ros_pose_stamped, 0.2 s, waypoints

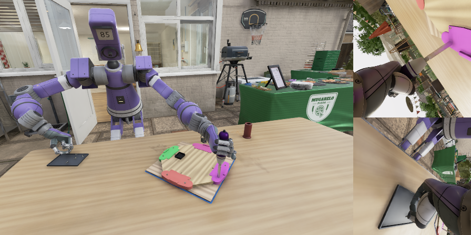R 448 -234 26, 63 30 -72, -68 66 -32, 0, tips 17 39 106, 19 50 107, 6 44 66, -10 42 59. L 794 480 154, 62 78 -8, -78 62 4, 0, tips 35 -63 102, 20 -36 69, 6 -35 69, -9 -32 63. Base. Camera 1214 187 464, -92 17 -36, 19 98 -3
right_pose: {position: {x: 0.4476, y: -0.2345, z: 0.0263}, orientation: {x: -0.411, y: 0.830, z: -0.007, w: 0.377}}
right_gripper: {position: 0.0000}
right_thumb: {thumb_x: 0.0174, thumb_y: 0.0393, thumb_z: 0.1059}
right_index: {index_x: 0.0194, index_y: 0.0504, index_z: 0.1067}
right_middle: {middle_x: 0.0063, middle_y: 0.0444, middle_z: 0.0663}
right_ring: {ring_x: -0.0100, ring_y: 0.0421, ring_z: 0.0588}
left_pose: {position: {x: 0.7944, y: 0.4801, z: 0.1541}, orientation: {x: -0.308, y: 0.668, z: 0.305, w: 0.604}}
left_gripper: {position: 0.0000}
left_thumb: {thumb_x: 0.0353, thumb_y: -0.0635, thumb_z: 0.1023}
left_index: {index_x: 0.0199, index_y: -0.0363, index_z: 0.0694}
left_middle: {middle_x: 0.0055, middle_y: -0.0351, middle_z: 0.0686}
left_ring: {ring_x: -0.0089, ring_y: -0.0323, ring_z: 0.0627}
base: {forward: 0.0000, left: 0.0000, turn_left: 0.000}

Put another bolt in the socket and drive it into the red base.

right_pose: {position: {x: 0.4480, y: -0.2351, z: 0.0248}, orientation: {x: -0.413, y: 0.830, z: -0.006, w: 0.374}}
right_thumb: {thumb_x: 0.0175, thumb_y: 0.0402, thumb_z: 0.1057}
right_index: {index_x: 0.0202, index_y: 0.0480, index_z: 0.1059}
right_middle: {middle_x: 0.0062, middle_y: 0.0445, middle_z: 0.0664}
right_ring: {ring_x: -0.0099, ring_y: 0.0417, ring_z: 0.0590}
left_pose: {position: {x: 0.7948, y: 0.4782, z: 0.1517}, orientation: {x: -0.306, y: 0.669, z: 0.302, w: 0.606}}
left_thumb: {thumb_x: 0.0336, thumb_y: -0.0664, thumb_z: 0.1007}
left_index: {index_x: 0.0208, index_y: -0.0440, index_z: 0.0571}
left_middle: {middle_x: 0.0063, middle_y: -0.0452, middle_z: 0.0571}
left_ring: {ring_x: -0.0096, ring_y: -0.0440, ring_z: 0.0541}
base: {forward: 0.0001, left: 0.0001, turn_left: 0.000}
